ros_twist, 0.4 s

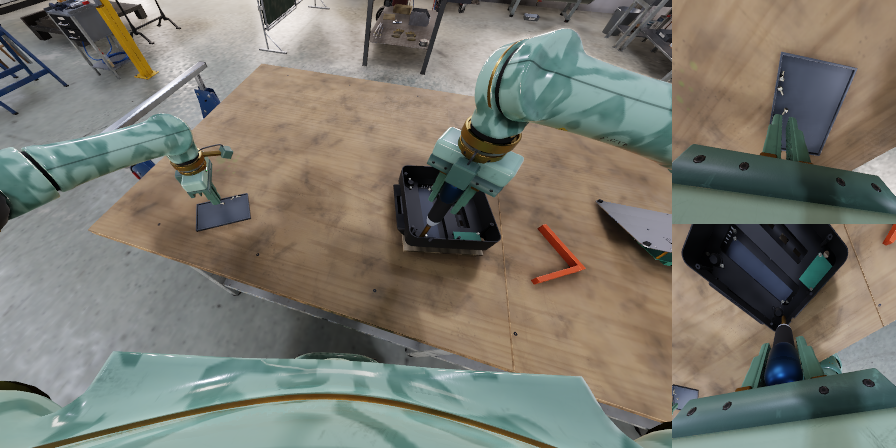R 431 -190 204, 0 0 -100, -61 -79 0, 35. L 546 366 33, 0 1 -100, -95 -30 0, 8. Base. Head 3 58. Camera 161 3 536, 53 2 -85, 5 -100 0

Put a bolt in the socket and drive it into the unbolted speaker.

right_twist: {linear: {x: 0.002, y: 0.000, z: -0.009}, angular: {x: 0.00, y: 0.00, z: 0.00}}
right_gripper: {position: 0.025}
left_twist: {linear: {x: 0.000, y: 0.000, z: 0.000}, angular: {x: 0.00, y: 0.00, z: 0.00}}
left_gripper: {position: 0.009}
cmd_vel: {linear: {x: 0.000, y: 0.000}, angular: {z: 0.000}}
head: {pan: 0.00, tilt: 0.00}
